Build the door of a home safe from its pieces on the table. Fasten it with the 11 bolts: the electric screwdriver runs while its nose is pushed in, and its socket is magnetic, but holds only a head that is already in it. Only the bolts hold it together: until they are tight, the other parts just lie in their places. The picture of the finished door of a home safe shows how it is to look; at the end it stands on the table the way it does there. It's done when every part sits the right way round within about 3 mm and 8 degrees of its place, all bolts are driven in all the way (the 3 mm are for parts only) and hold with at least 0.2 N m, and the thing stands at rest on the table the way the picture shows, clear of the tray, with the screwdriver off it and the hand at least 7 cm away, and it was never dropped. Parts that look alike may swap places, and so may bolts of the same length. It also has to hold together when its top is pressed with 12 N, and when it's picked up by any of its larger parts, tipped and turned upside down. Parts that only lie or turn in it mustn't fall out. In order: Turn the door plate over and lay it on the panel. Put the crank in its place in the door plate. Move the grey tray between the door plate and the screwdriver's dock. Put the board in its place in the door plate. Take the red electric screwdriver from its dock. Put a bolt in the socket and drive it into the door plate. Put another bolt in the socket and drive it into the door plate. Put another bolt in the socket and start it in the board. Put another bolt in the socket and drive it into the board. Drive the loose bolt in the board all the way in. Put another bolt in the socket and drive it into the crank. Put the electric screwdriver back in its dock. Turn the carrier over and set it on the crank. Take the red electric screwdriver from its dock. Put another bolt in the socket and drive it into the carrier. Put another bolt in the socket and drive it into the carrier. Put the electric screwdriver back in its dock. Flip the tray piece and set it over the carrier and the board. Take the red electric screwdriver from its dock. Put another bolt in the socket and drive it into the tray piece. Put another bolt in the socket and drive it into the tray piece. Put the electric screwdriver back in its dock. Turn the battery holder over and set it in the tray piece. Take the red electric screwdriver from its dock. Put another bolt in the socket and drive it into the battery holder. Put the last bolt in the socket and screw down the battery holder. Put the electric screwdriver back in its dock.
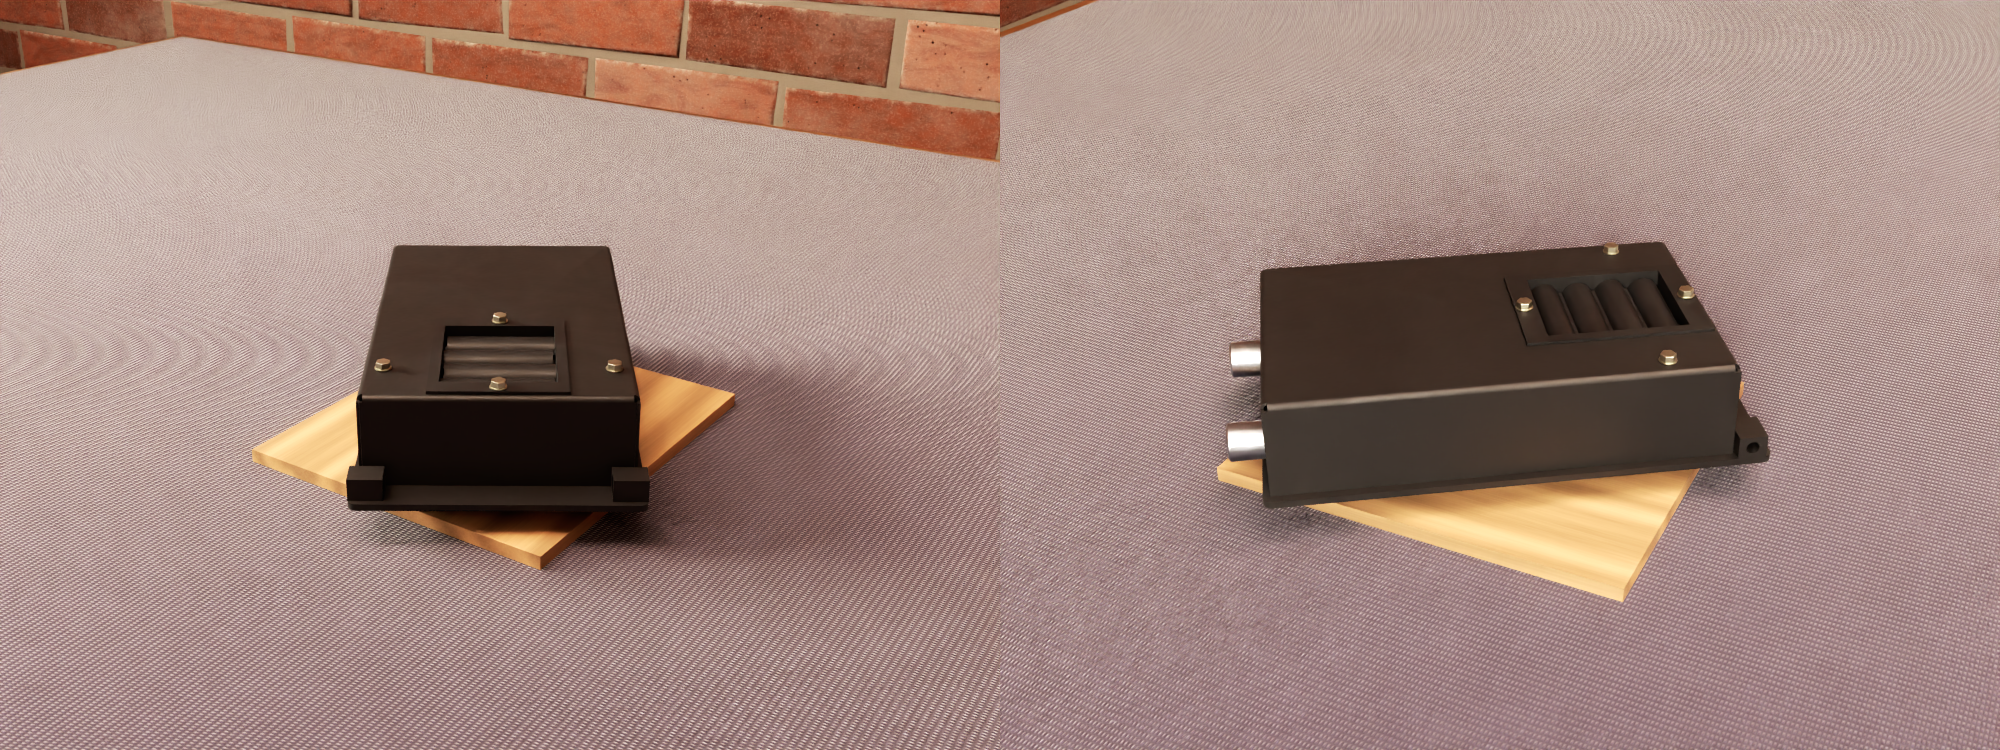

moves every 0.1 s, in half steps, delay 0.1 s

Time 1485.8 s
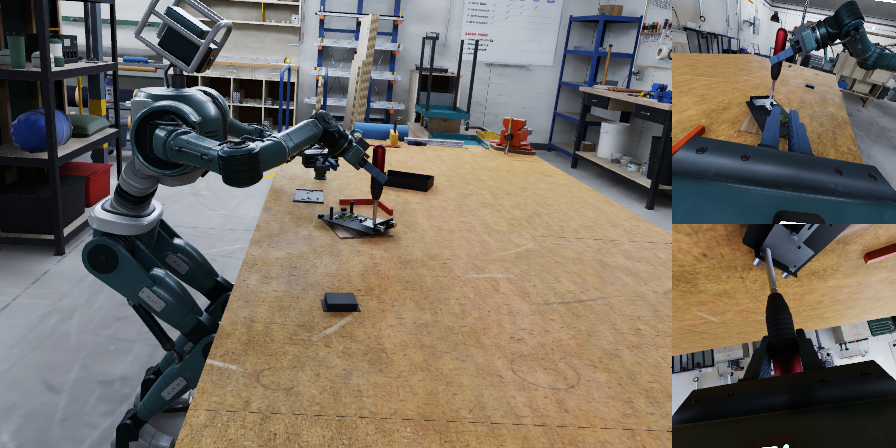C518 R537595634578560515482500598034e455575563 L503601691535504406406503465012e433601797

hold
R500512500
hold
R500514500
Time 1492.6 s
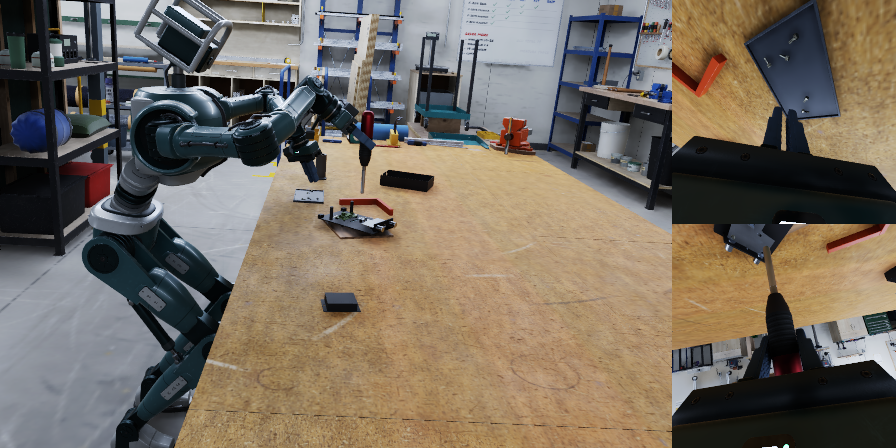C518 R527575649578561515482499598034e463564573 L489623734538591516425520562008e443566795

R444464581 L489528517522508510500
R450466572 L496524507511504505500
R460470560 L498516499
R472476542
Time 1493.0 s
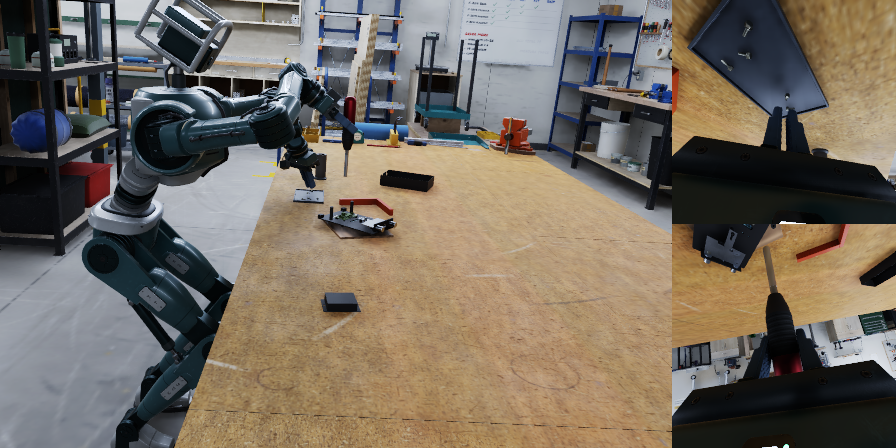C518 R514567668578561515482500598034e470555589 L487629738532589532428500569008e449567791

R480484527 L498502499
R488492514
hold
hold
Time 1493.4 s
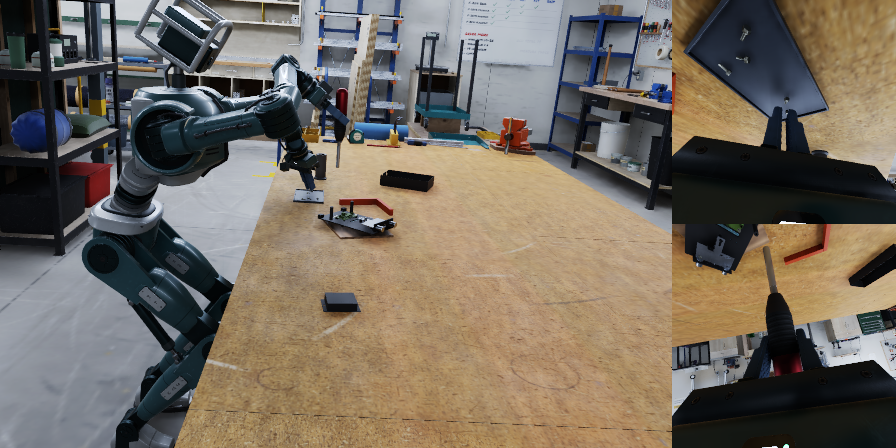C518 R511564673578561515482500598034e470552592 L487629738532589532428500569008e449568791

hold
hold
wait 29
L502504501500494500500e503494495
L502508501500490500500
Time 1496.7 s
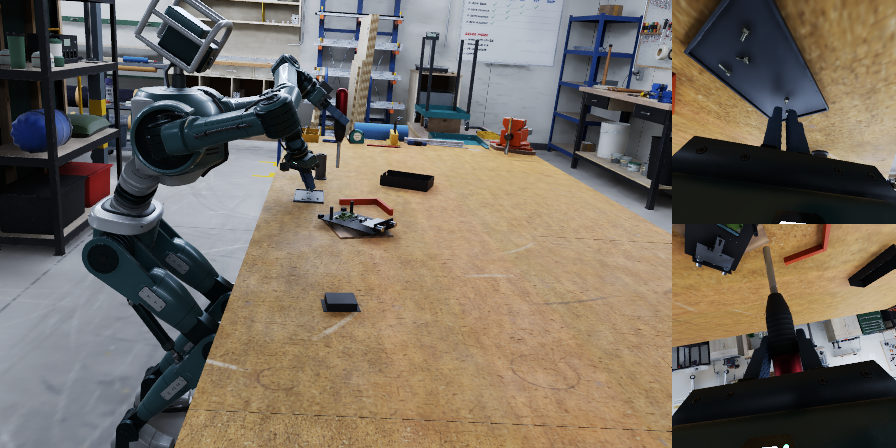C518 R511564673578561515482499598034e471552592 L487630738531589532428501569008e449568791

L502508501
L502508501500498500500
L501510503
L500508500
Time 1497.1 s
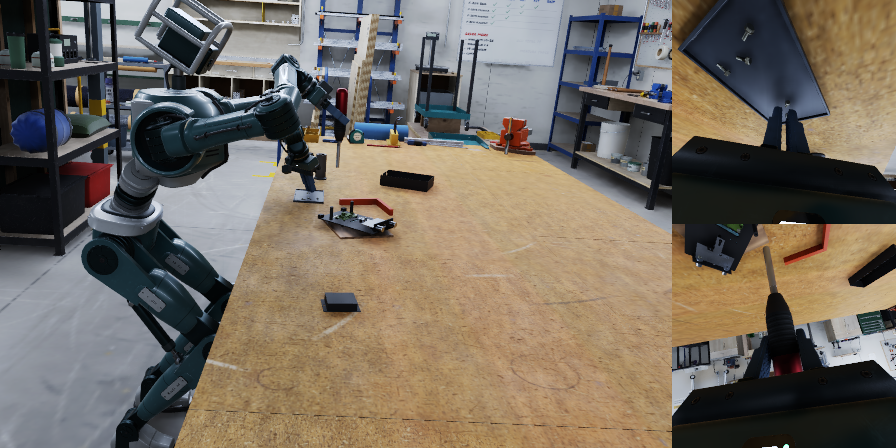C518 R511564673578561515482499598034e470553593 L487631738530589533425500566008e450567790

L498508499
L498508499
L500500500
hold
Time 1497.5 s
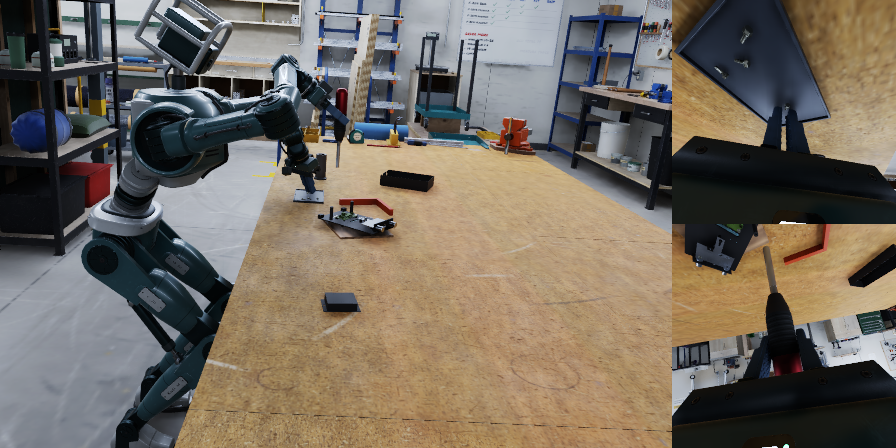C518 R511564673578561515482499598034e470553593 L487632738530589534425501566008e450568790

hold
hold
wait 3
L500500500500500500492
hold
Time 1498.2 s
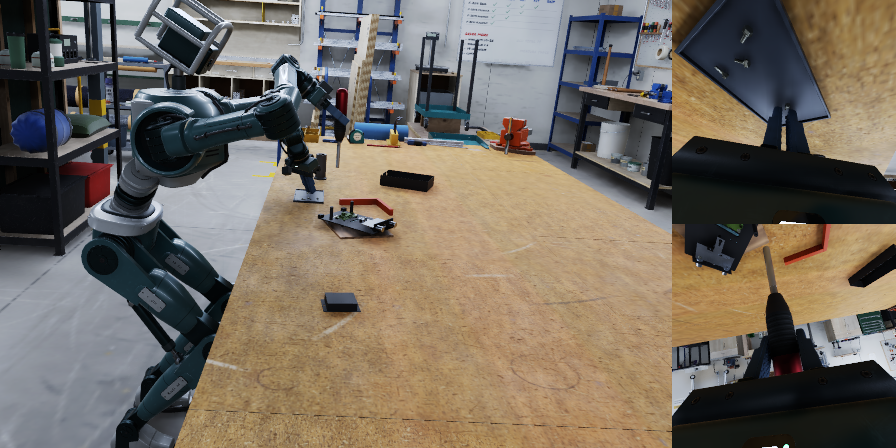C518 R511564673577561515482499598034e470553593 L487632738530589533425500566006e450568790

L500500500
hold
hold
hold
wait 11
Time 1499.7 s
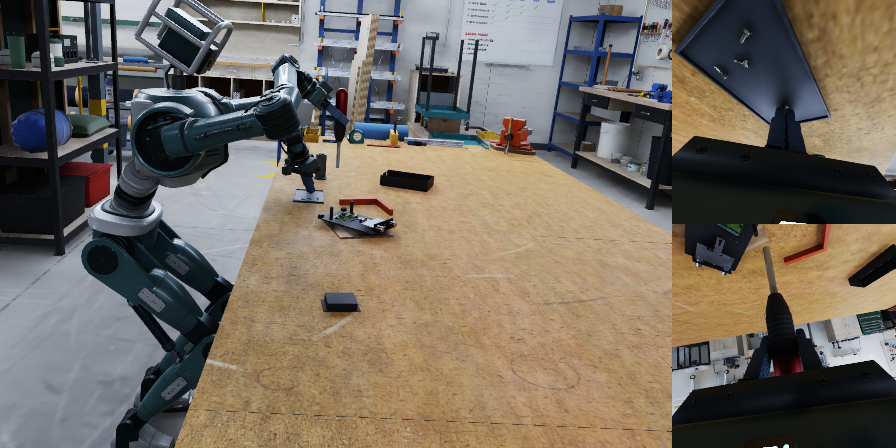C518 R511564673577561515482499598034e470553593 L487632738530589533425500566002e450568790

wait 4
L500494500
L501486498498498499500
L504476491489494498500
L506472480481490497500
L512470464464482496500
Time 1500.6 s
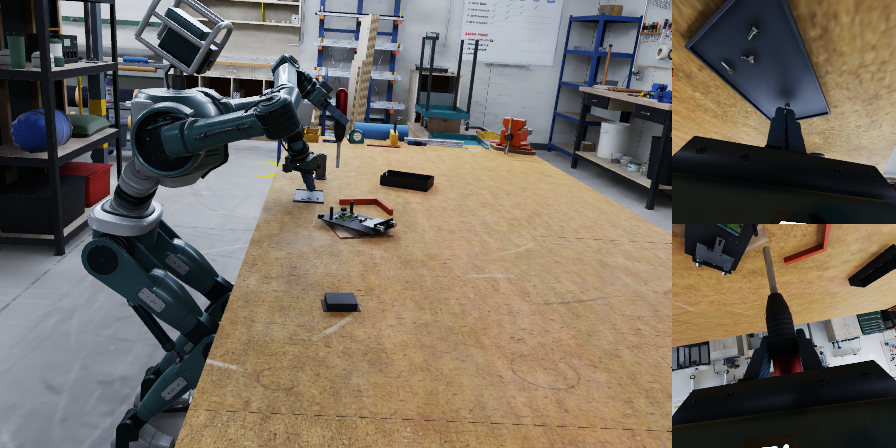C518 R511564673577561515482499598034e470553593 L487629737530590531424503565002e449567790

L516472451451476494500
L520476441440470496500
L523476433432466498500
L525476430427464505500
